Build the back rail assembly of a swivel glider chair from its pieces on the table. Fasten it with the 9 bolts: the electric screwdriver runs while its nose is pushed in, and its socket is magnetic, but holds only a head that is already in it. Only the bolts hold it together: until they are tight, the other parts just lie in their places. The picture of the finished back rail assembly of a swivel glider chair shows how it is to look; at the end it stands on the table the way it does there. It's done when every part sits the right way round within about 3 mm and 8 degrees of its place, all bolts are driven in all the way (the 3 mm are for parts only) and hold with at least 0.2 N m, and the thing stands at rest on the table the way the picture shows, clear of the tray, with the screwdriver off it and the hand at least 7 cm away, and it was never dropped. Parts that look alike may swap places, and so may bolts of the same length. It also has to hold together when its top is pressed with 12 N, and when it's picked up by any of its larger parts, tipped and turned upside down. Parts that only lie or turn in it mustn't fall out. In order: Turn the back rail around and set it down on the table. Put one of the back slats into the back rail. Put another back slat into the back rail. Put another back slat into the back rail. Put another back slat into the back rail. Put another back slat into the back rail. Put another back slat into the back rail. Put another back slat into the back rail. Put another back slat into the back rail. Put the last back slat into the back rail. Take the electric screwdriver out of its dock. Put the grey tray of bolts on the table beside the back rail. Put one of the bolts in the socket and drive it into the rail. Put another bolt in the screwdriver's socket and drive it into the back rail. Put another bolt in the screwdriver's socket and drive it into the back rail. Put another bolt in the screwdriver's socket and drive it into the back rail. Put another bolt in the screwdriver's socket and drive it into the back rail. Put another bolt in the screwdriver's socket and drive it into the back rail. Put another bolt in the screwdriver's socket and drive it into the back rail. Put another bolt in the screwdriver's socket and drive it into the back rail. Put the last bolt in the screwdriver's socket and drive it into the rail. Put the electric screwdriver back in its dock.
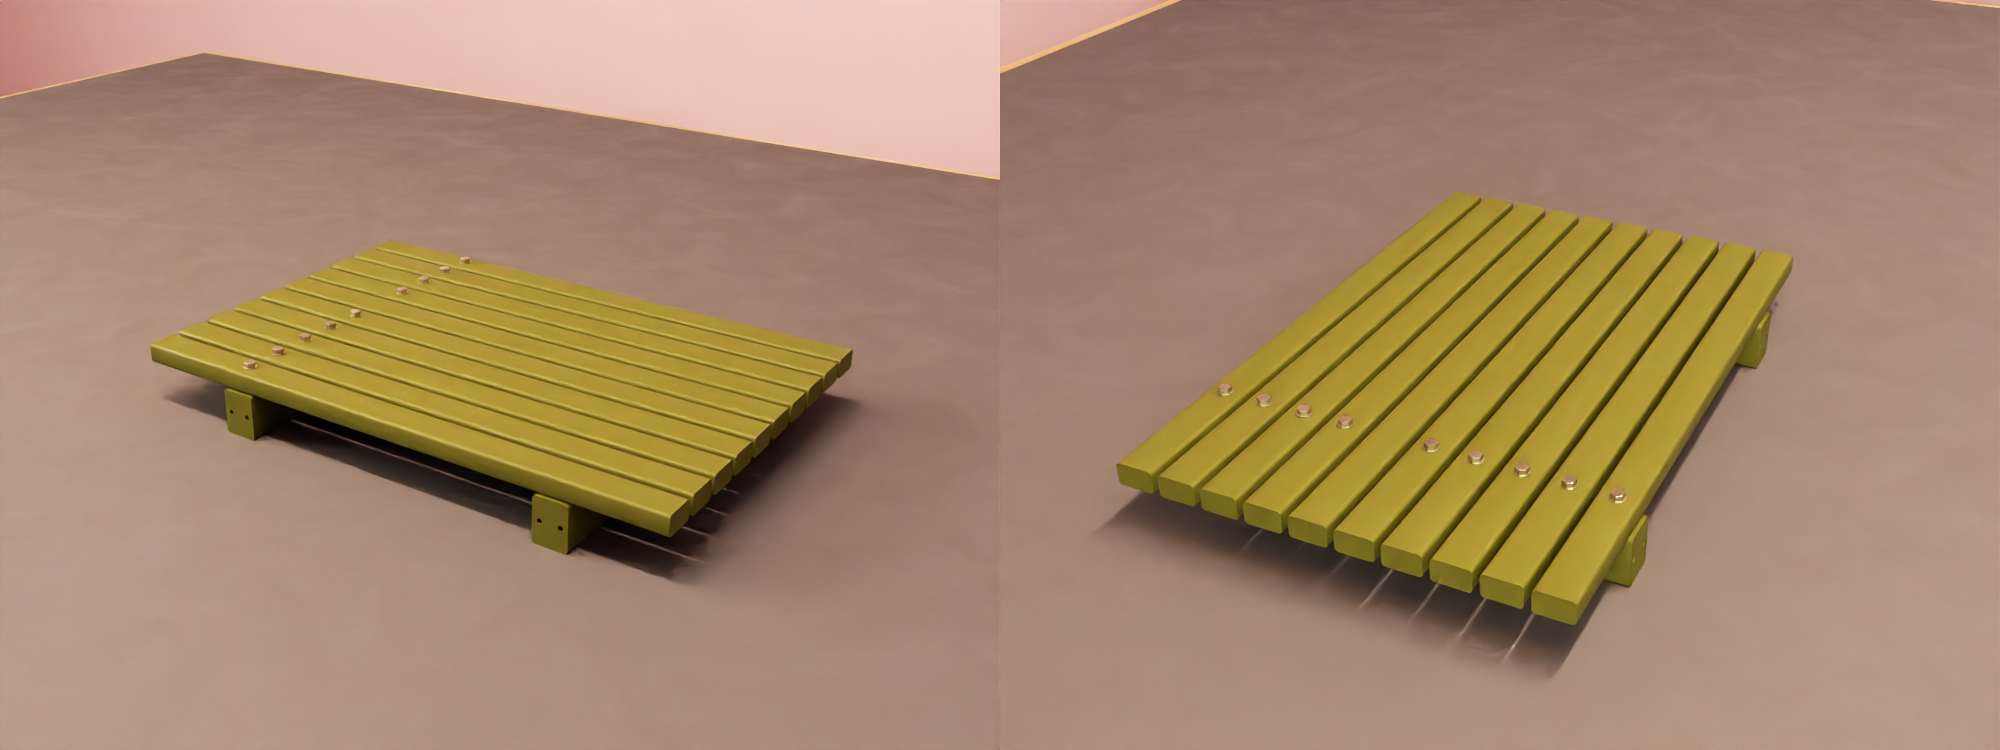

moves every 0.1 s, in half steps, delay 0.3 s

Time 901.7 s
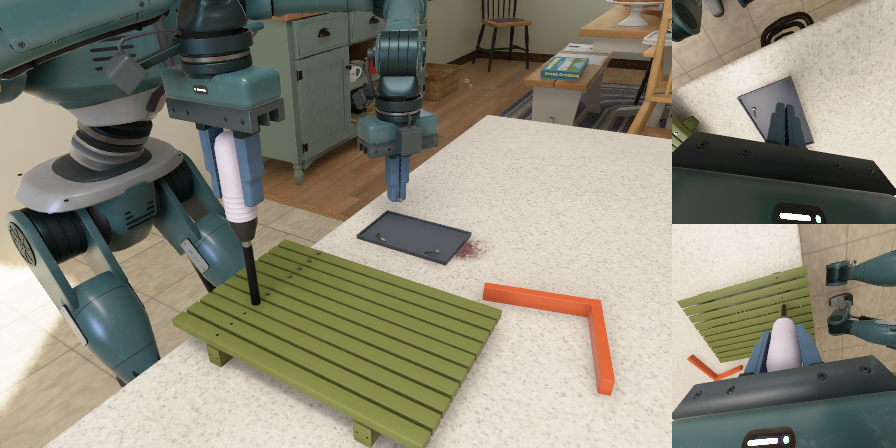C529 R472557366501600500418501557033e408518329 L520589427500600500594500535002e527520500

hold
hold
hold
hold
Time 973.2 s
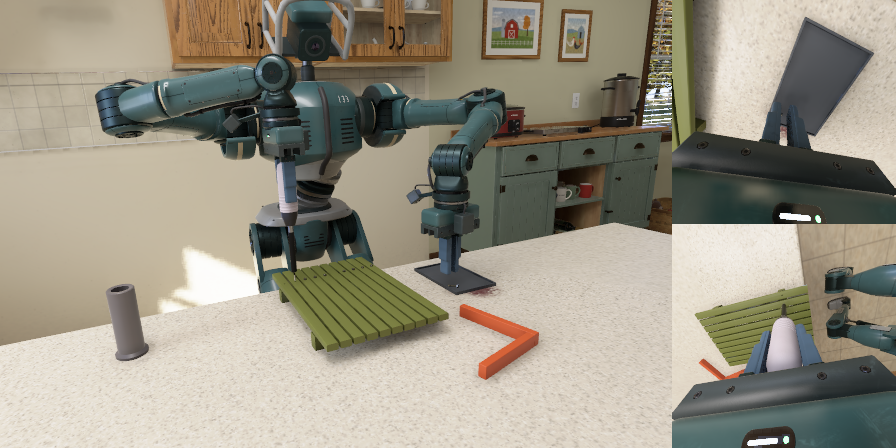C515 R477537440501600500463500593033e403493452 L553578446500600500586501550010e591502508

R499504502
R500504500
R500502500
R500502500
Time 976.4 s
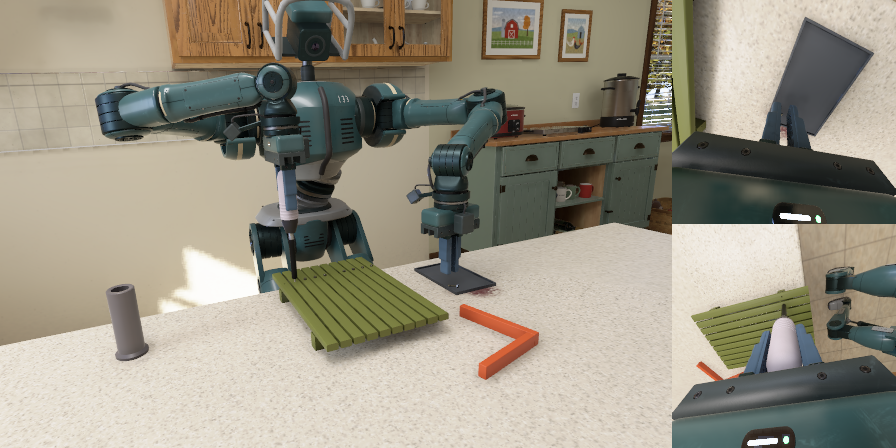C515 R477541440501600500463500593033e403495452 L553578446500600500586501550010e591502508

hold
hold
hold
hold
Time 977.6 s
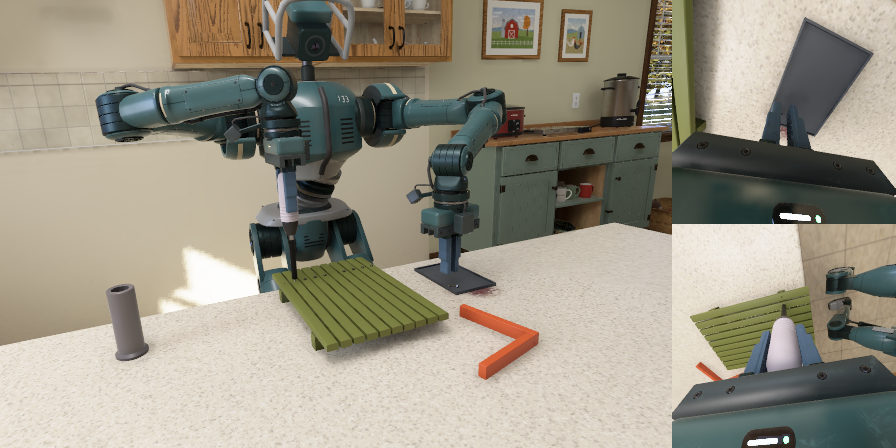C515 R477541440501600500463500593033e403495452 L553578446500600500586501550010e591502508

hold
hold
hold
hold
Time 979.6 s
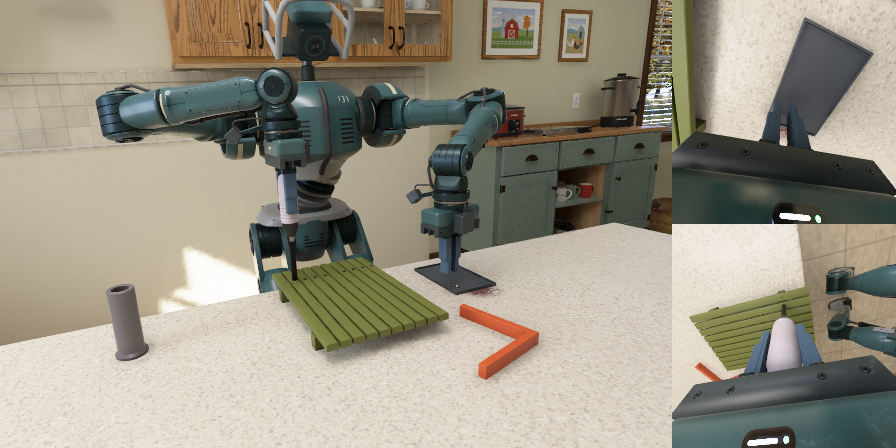C515 R477542440501600500463500593033e403496452 L553578446500600500586501550010e591502508

hold
hold
R500510500
hold
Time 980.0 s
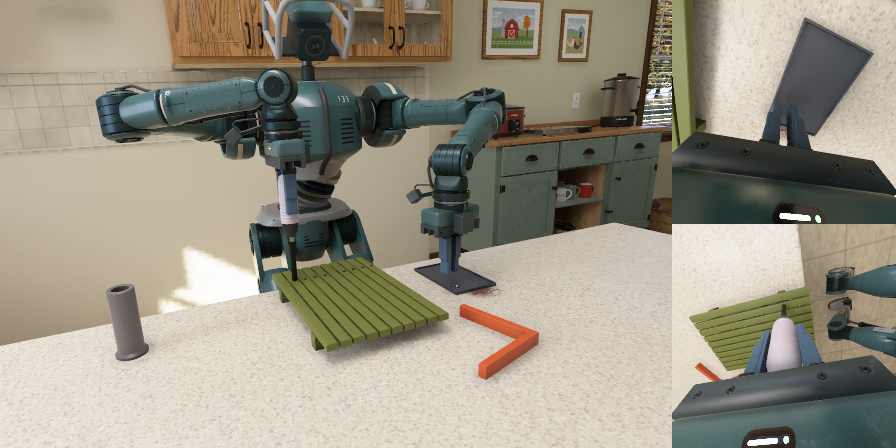C515 R477542440501600500463500593033e403496452 L553578446500600500586501550010e591502508

hold
hold
hold
R500510500
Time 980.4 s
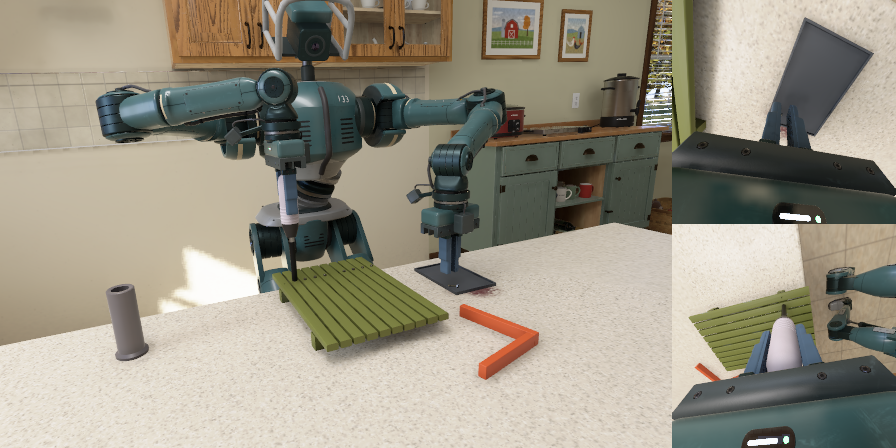C515 R477543440501600500463500593033e403496452 L553578446500600500586501550010e591502508

hold
hold
hold
hold
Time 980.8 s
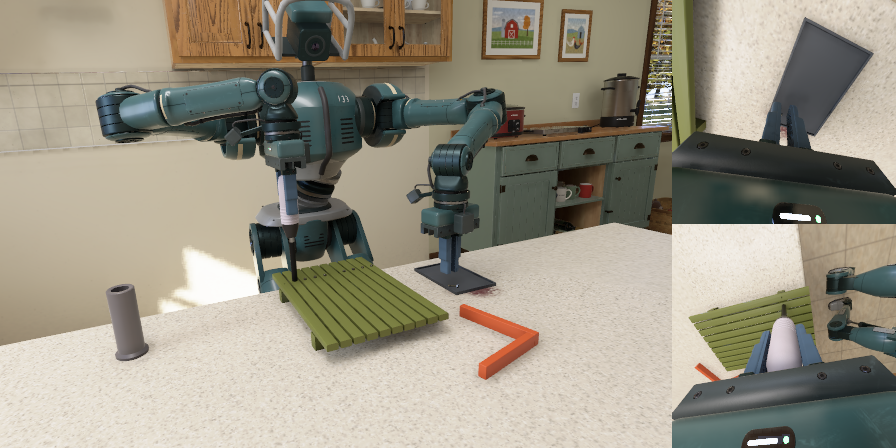C515 R477543440501600500463500593033e403496452 L553578446500600500586501550010e591502508

hold
R500510500
hold
hold
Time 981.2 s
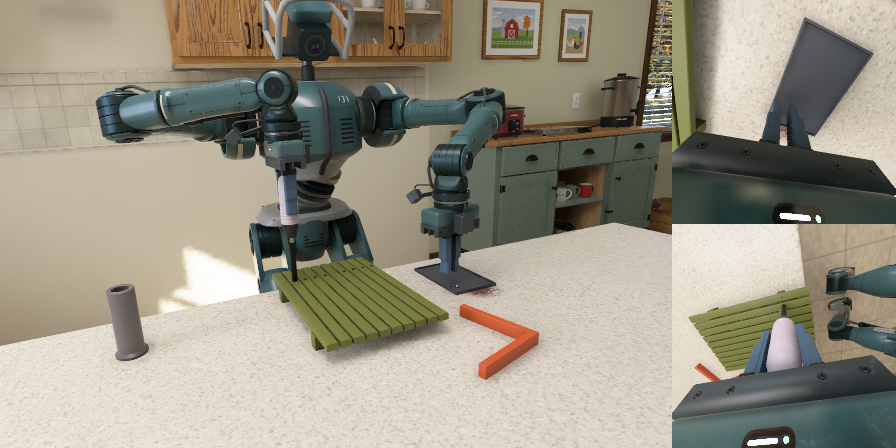C515 R477543440501600500463500593033e403496452 L553578446500600500586501550010e591502508

hold
hold
hold
hold
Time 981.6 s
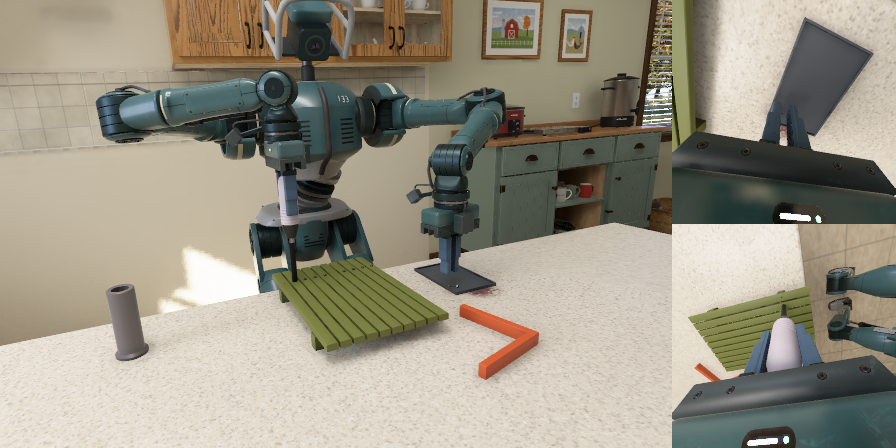C515 R477543440501600500462501593033e403496452 L553578446500600500586501550010e591502508

R500510500
hold
hold
hold
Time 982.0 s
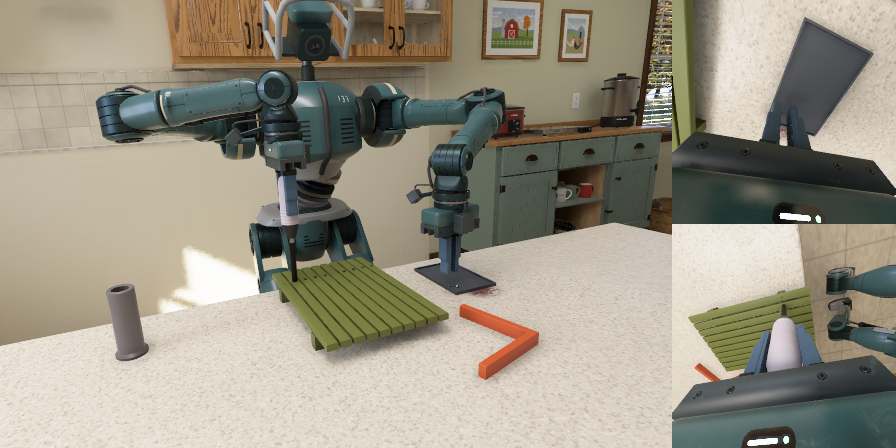C515 R477543440501600500463501593033e403496452 L553578446500600500586501550010e591502508

hold
hold
hold
hold
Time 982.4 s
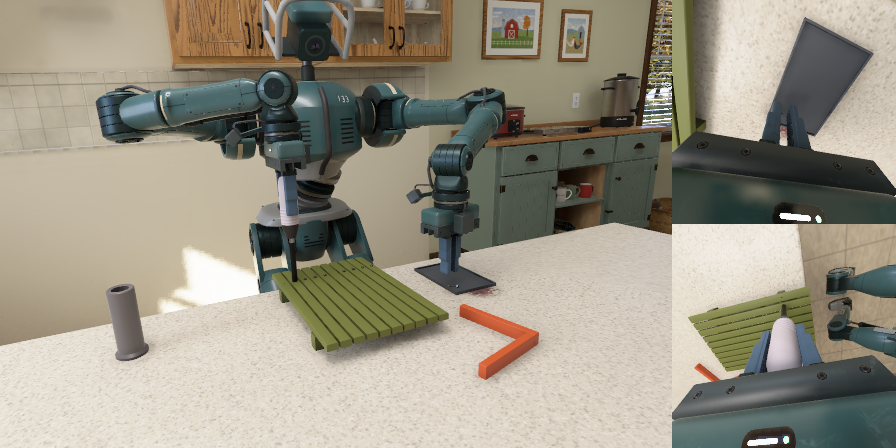C515 R477543440501600500463501593033e403496452 L553578446500600500586501550010e591502508

hold
hold
hold
hold
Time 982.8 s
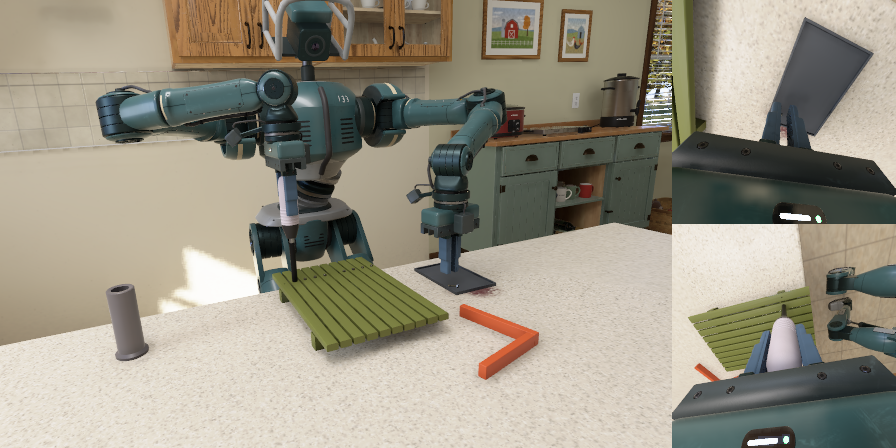C515 R477543440501600500463501593033e403496452 L553578446500600500586501550010e591502508

hold
hold
hold
hold
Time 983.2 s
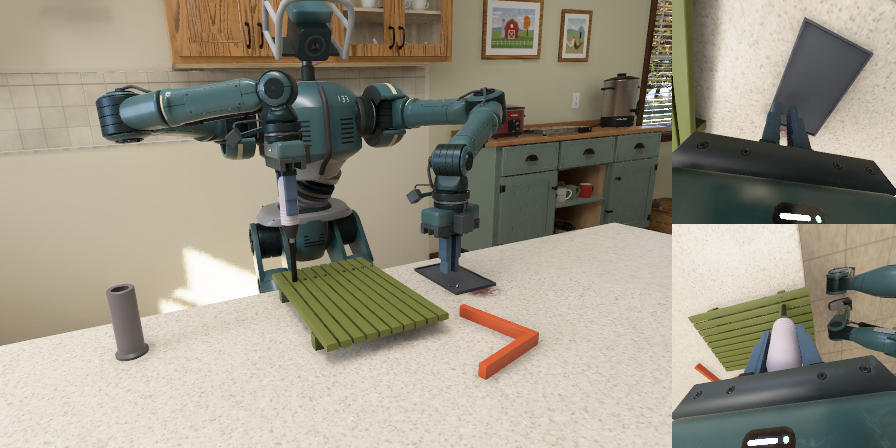C515 R477543440501600500463501593033e403496452 L553578446500600500586501550010e591502508

hold
hold
hold
hold
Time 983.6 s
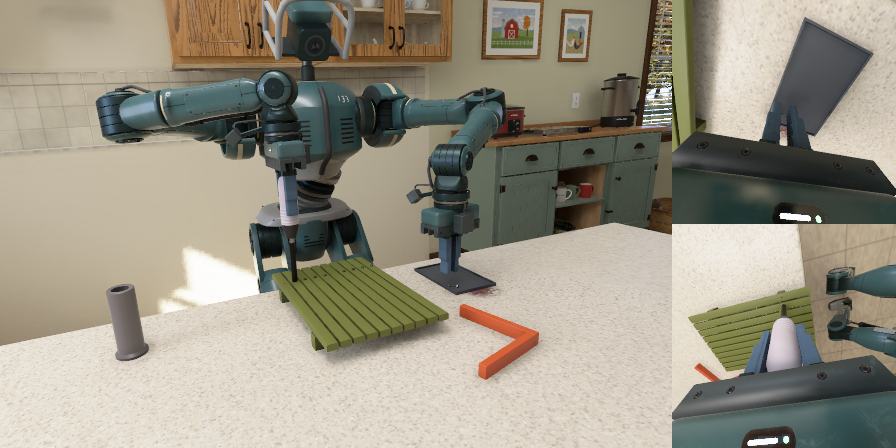C515 R477543440501600500463501593033e403496452 L553578446500600500586501550010e591502508

hold
L501502498500498500500
L503502495500492500500
L505504491500486500500
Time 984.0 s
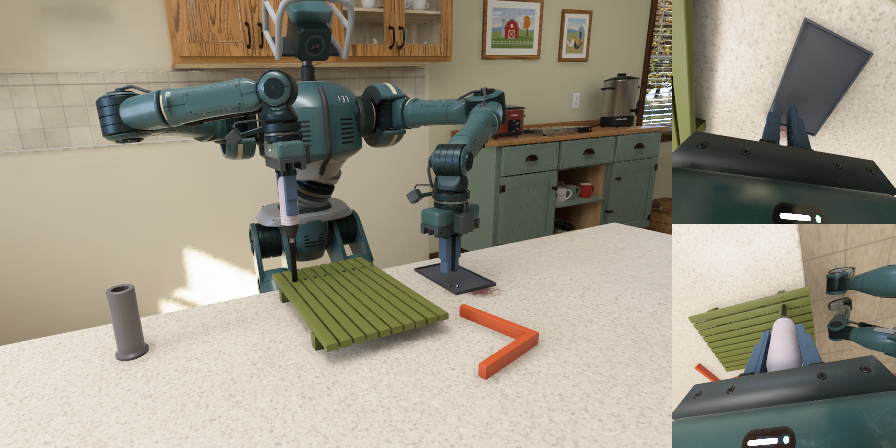C515 R477543440501600500463501593033e403496452 L553578446500600500586501550010e591502508

L505504489500486500500
L507504490500486500500
L507504490500484500500
L506506492500486500500
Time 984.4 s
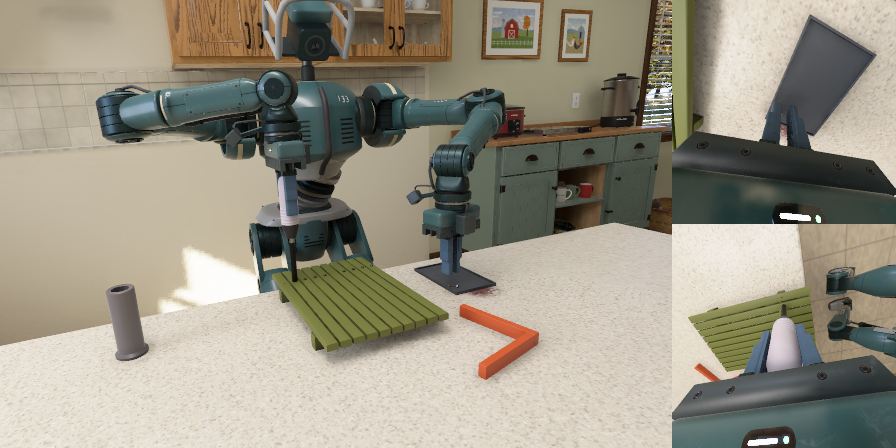C515 R477543440501600500463501593033e403496452 L554579445500600500583501555010e590502507

L505506491500486500500
L505504489500486500500
L505504489500486500500
L507504490500484500500
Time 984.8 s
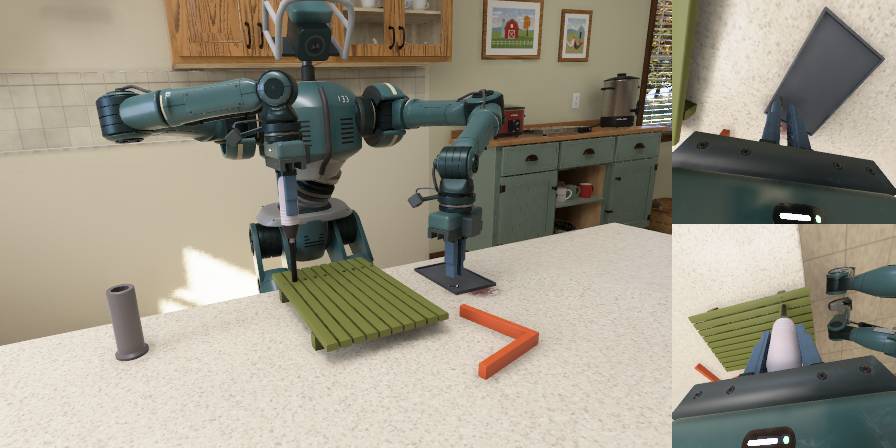C515 R477543440501600500463501593033e403496452 L555580443500600500577501564010e589503507

L506506492500486500500
L503508495
L499510497
L498510499
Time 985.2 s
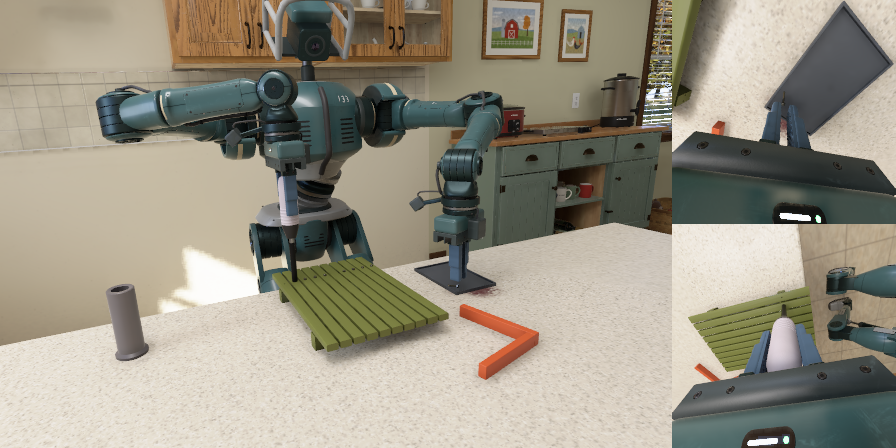C515 R477543440501600500463501593033e403496452 L557580441500600500569501573010e588504506

L500510500
L500512500
L500512500
L501510498
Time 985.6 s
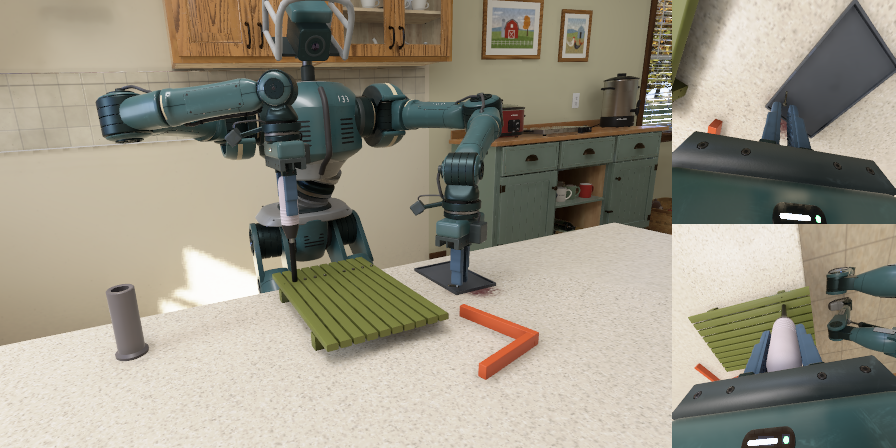C515 R477543440501600500463501593033e403496452 L557582440500600500567501574010e588505505

L501508498
L501508498
L501506498
L500500500
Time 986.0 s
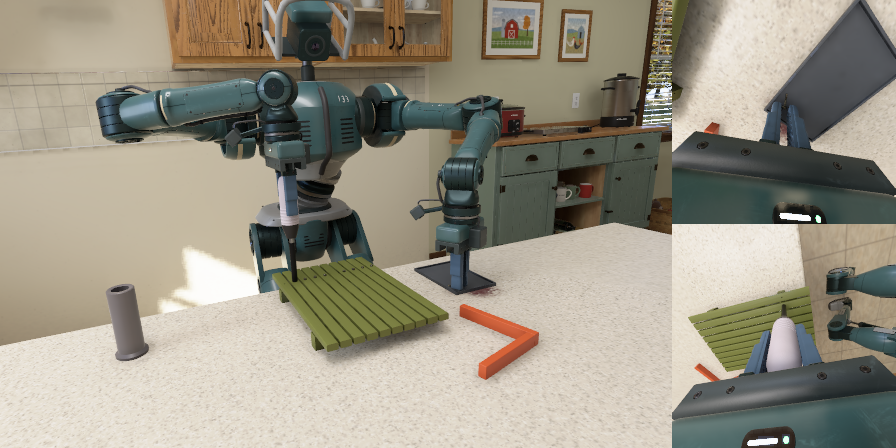C515 R477543440501600500463501593033e403496452 L557585440500600500567501574010e587506505

hold
hold
hold
hold
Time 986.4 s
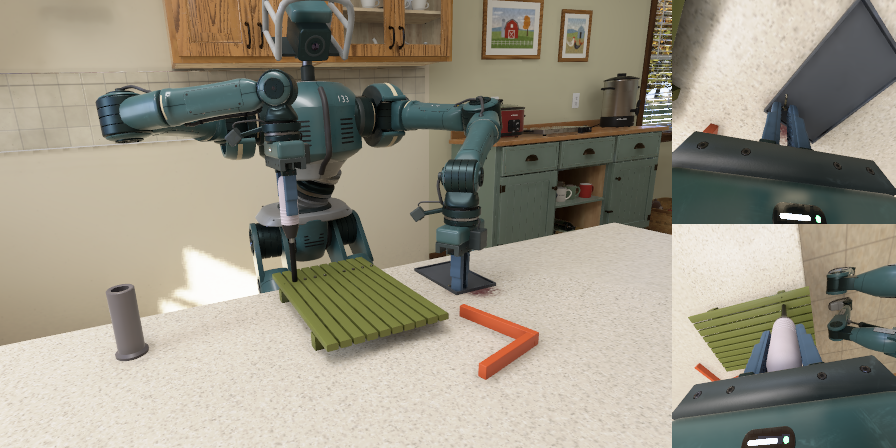C515 R477543440501600500463501593033e403496452 L557585440500600500567501574010e587506505

hold
L501500498500500500490
hold
hold
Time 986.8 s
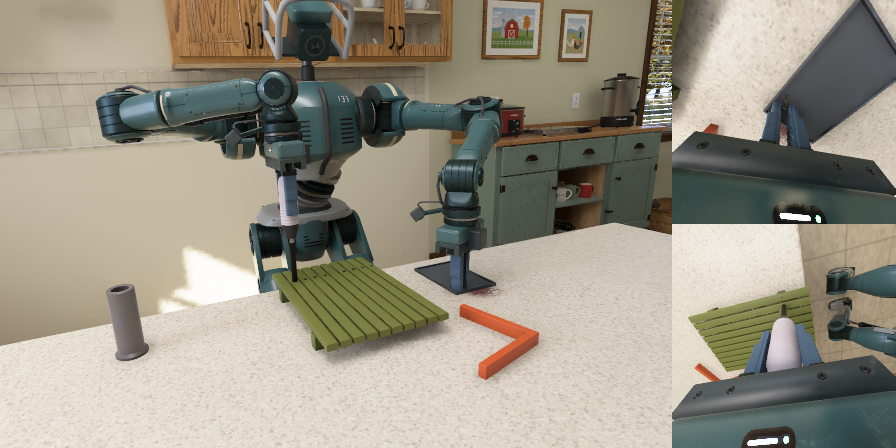C515 R477543440501600500463501593033e403496452 L557585440500600500567501574010e587506505

L498502499
hold
L504500502
L509500505
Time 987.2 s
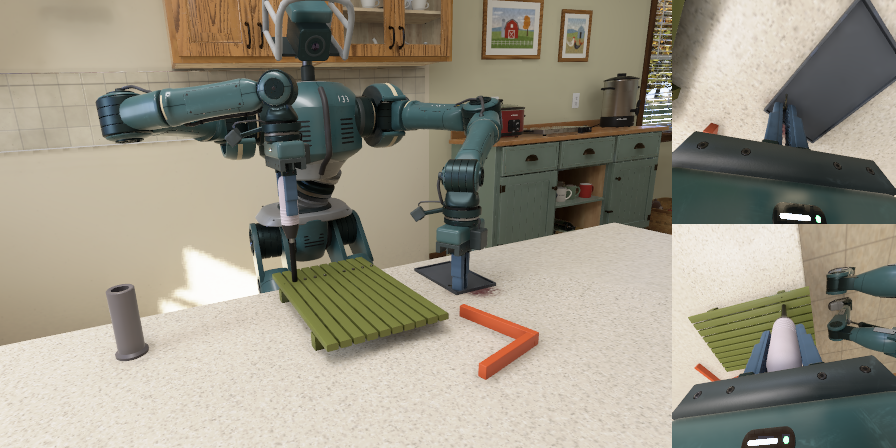C515 R477543440501600500463501593033e403496452 L557585440500600499567501574006e587506505

L512500506
L512500508
L506500505
L504500502502498501514
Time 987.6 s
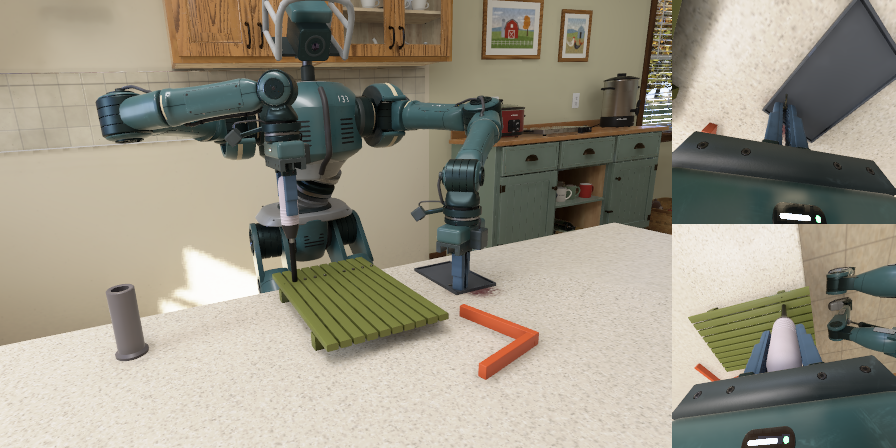C515 R477543440501600500463501593033e403496452 L558585441500600499567501574006e588506505

L503502499502498501504
L500502500
L498490499
L498476499
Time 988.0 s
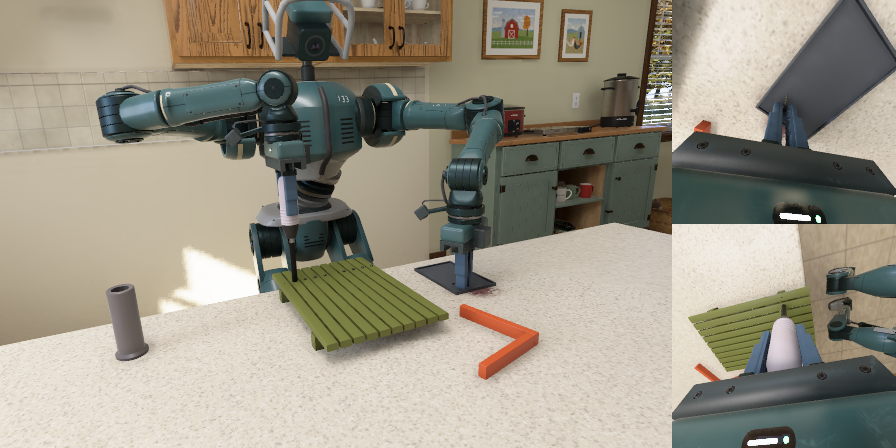C515 R477543440501600500463501593033e403496452 L559585442499600500566501575011e589506507

L484472514
L465474534
L470484527
L487496511
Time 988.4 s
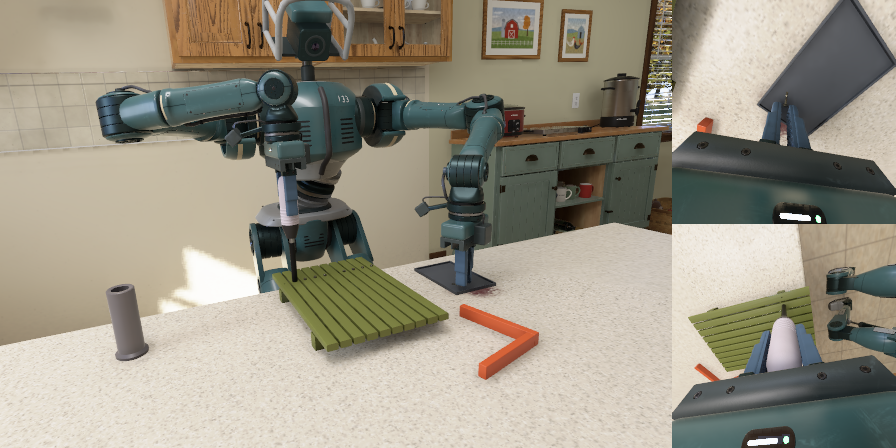C515 R477543440501600500463501593033e403496452 L559582442499600500566501575010e589505507

hold
hold
hold
hold
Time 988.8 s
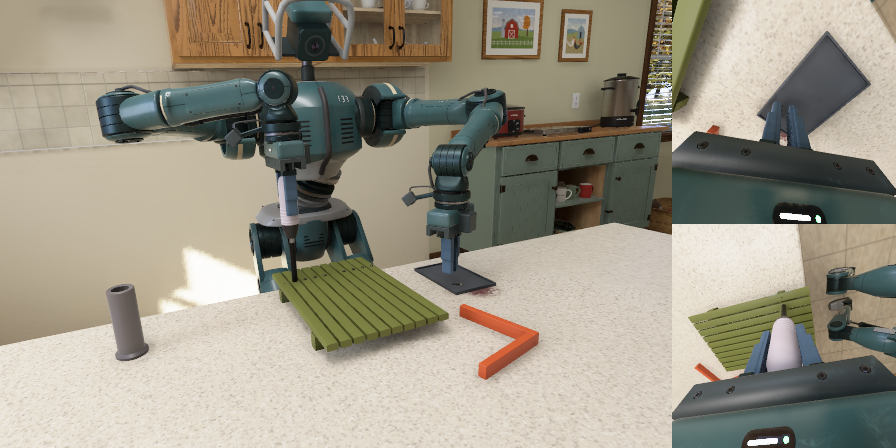C515 R477543440501600500463501593033e403496452 L554579447499600500566500575010e591502508

hold
hold
hold
hold
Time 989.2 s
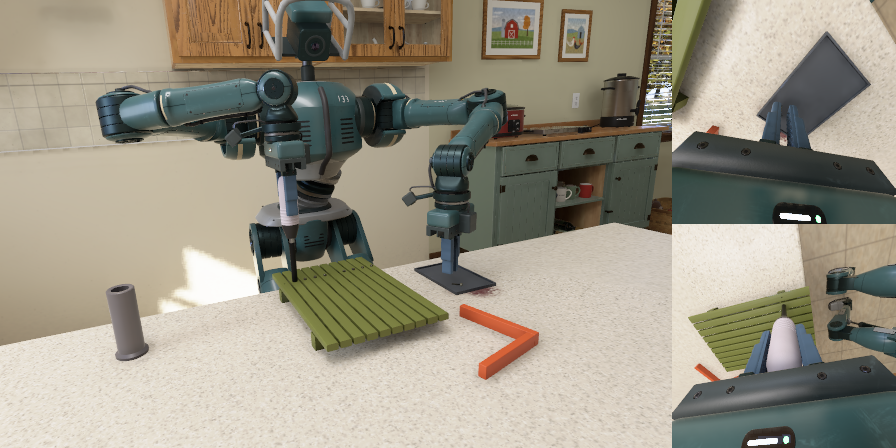C515 R477543440501600500463501593033e403496452 L554579447499600500566500575010e591502508

hold
hold
hold
hold
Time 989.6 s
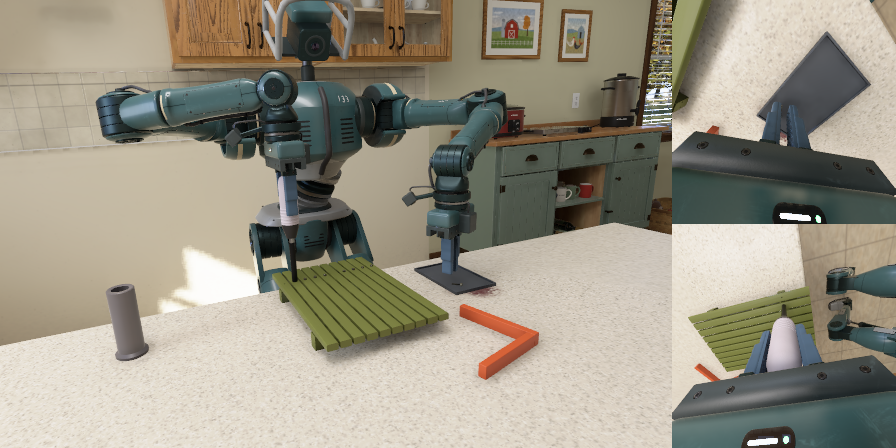C515 R477543440501600500463501593033e403496452 L554579447499600500566500575010e591502508

hold
hold
hold
hold
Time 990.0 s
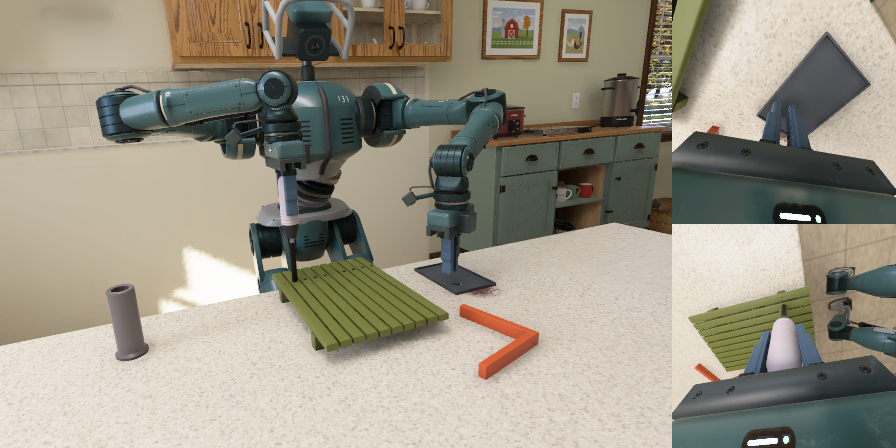C515 R477543440501600500463501593033e403496452 L554579447499600500566500575010e591502508

hold
hold
hold
hold
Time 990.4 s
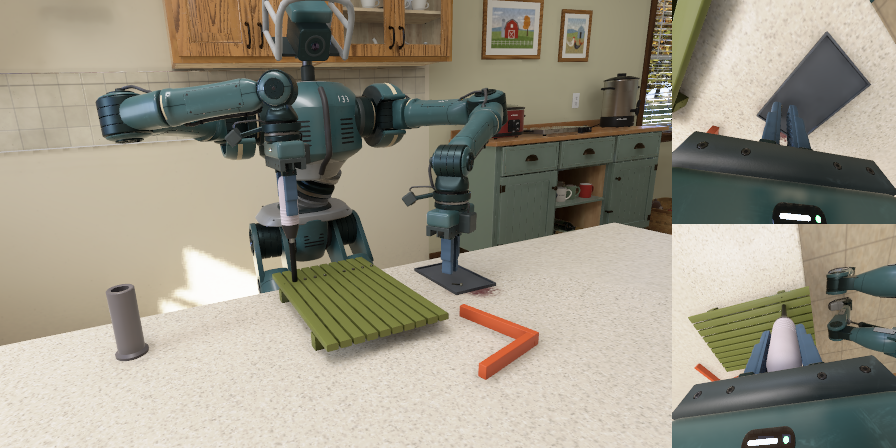C515 R477543440501600500463501593033e403496452 L554579447499600500566500575010e591502508

hold
hold
hold
hold
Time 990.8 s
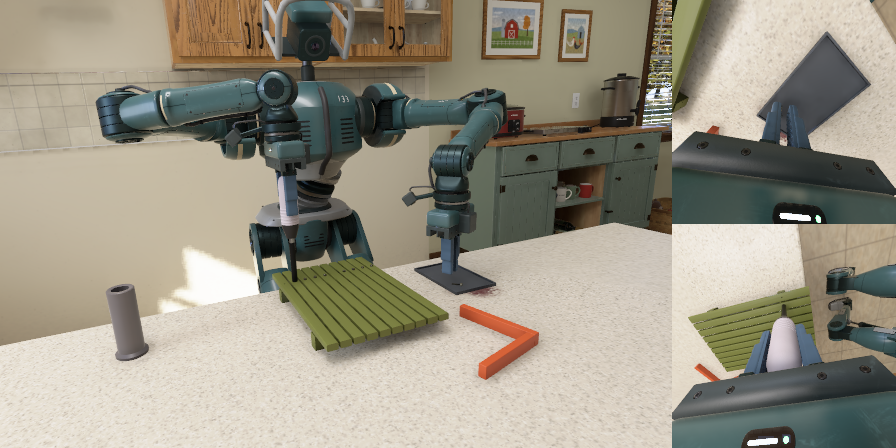C515 R477543440501600500463501593033e403496452 L554579447499600500566500575010e591502508

hold
hold
hold
hold
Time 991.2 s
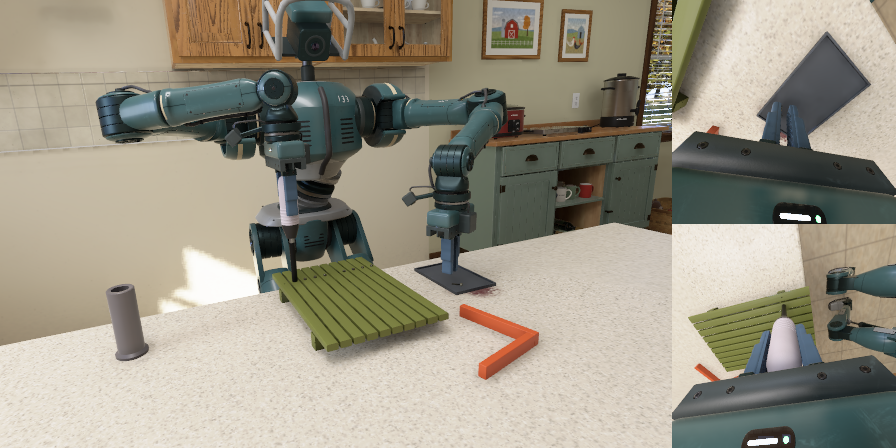C515 R477543440501600500463501593033e403496452 L554579447499600500566500575010e591502508

hold
hold
hold
hold
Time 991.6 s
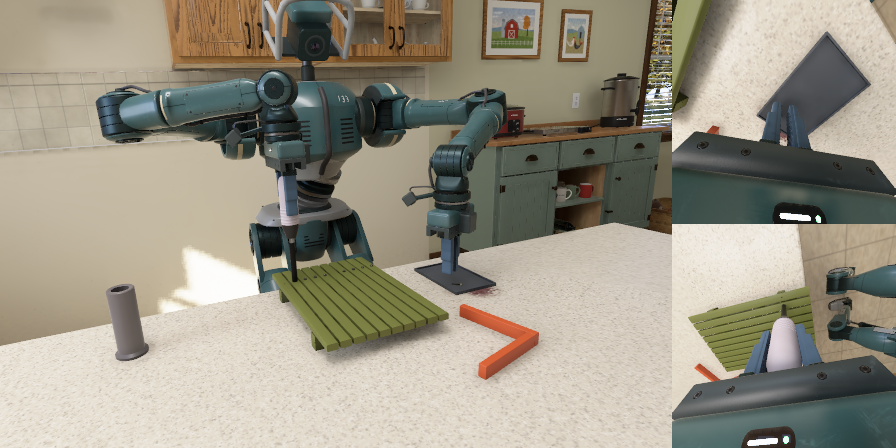C515 R477543440501600500463501593033e403496452 L554579447499600500566500575010e591502508

hold
hold
hold
hold
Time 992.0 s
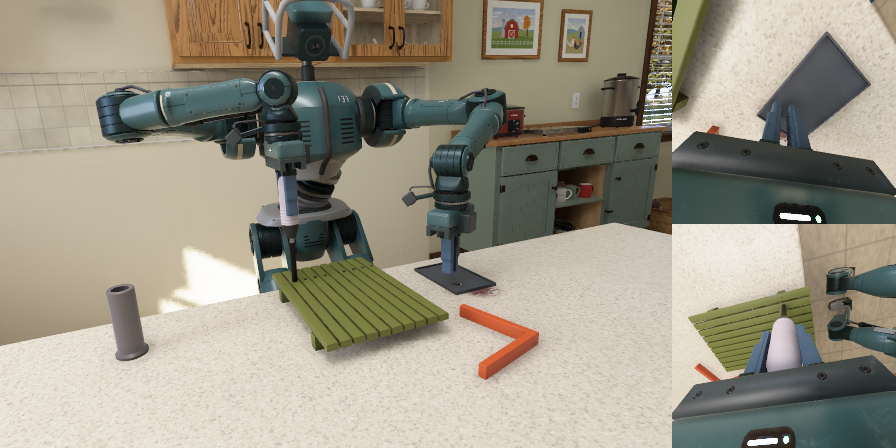C515 R477543440501600500463501593033e403496452 L554579447499600500566500575010e591502508

hold
hold
L502502496500498500500
L504504493500494500500
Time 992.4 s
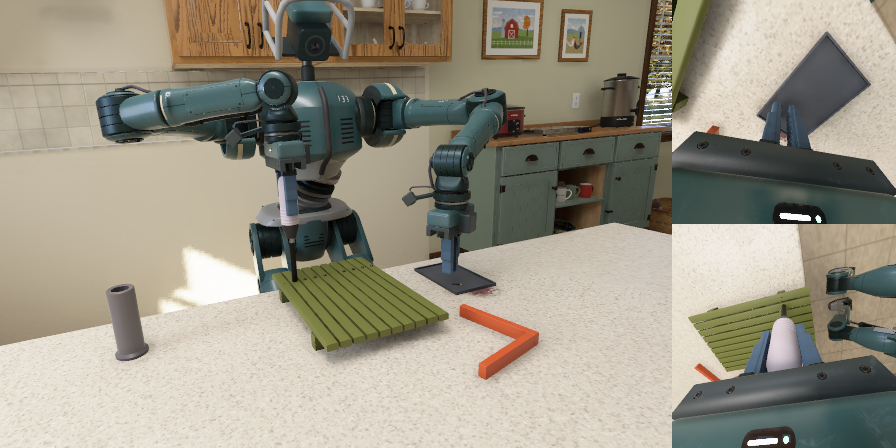C515 R477543440501600500463501593033e403496452 L554579447499600500566500575010e591502508

L505506491501492498500
L506506492501492498500
L506506492500492500500
L505508494500494500500
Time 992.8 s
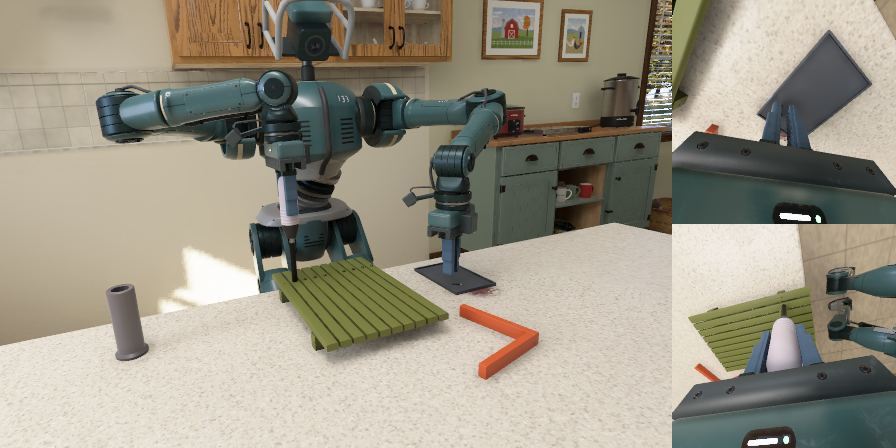C515 R477543440501600500463501593033e403496452 L554579446499600500565500576010e591502508

L502508496
L501510498
L500512500
L500512500
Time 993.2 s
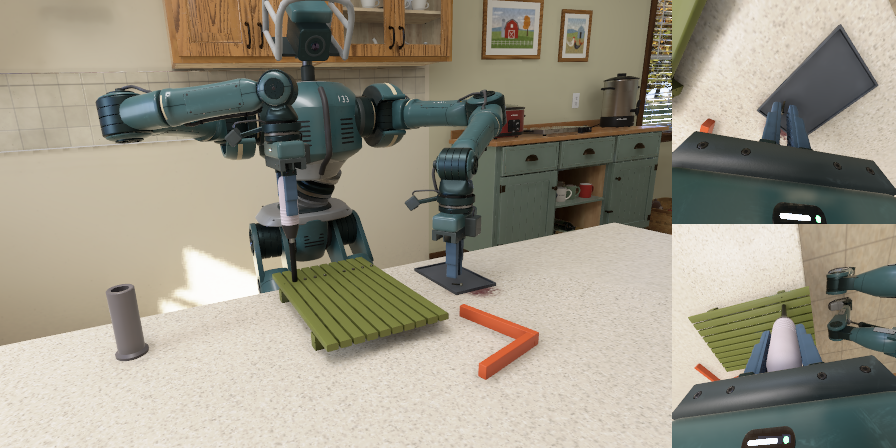C515 R477543440501600500463501593033e403496452 L556580445500600500560500580010e590503507

L500512500
L500510500
L501510498
L501508498
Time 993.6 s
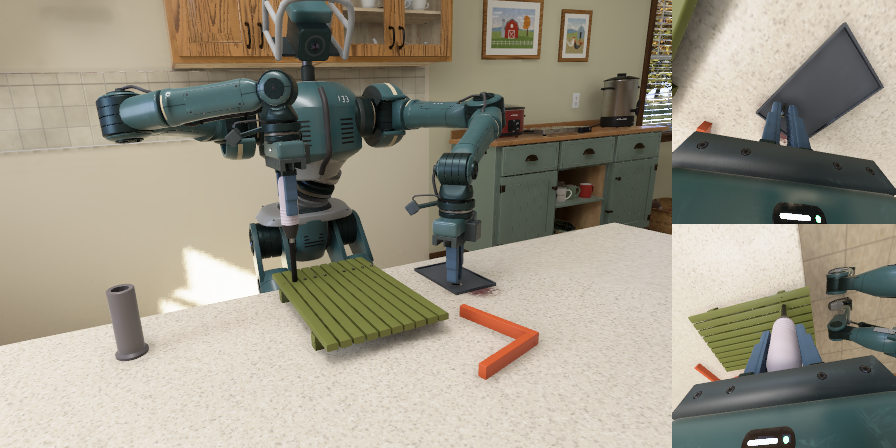C515 R477543440501600500463501593033e403496452 L555583445500600500560500580010e590504507

L500508500
L500506500
L501506498
L499508497
